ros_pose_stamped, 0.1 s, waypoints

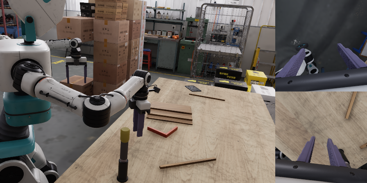R 479 -318 144, 1 0 -100, -8 -100 0, 38. L 350 369 177, 0 0 -100, 99 -16 0, 100. Base. Camera 41 -1127 678, 43 83 -35, 90 -44 7
right_pose: {position: {x: 0.4788, y: -0.3175, z: 0.1442}, orientation: {x: 0.999, y: -0.039, z: 0.003, w: 0.000}}
right_gripper: {position: 0.0378}
left_pose: {position: {x: 0.3503, y: 0.3691, z: 0.1767}, orientation: {x: 0.762, y: 0.647, z: -0.001, w: 0.001}}
left_gripper: {position: 0.0996}
base: {forward: 0.0000, left: 0.0000, turn_left: 0.000}

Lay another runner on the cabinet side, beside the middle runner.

right_pose: {position: {x: 0.4797, y: -0.3202, z: 0.1442}, orientation: {x: 0.999, y: -0.046, z: 0.000, w: -0.001}}
right_gripper: {position: 0.0338}
left_pose: {position: {x: 0.3510, y: 0.3690, z: 0.1763}, orientation: {x: 0.762, y: 0.647, z: -0.001, w: 0.001}}
base: {forward: -0.0001, left: -0.0001, turn_left: 0.000}
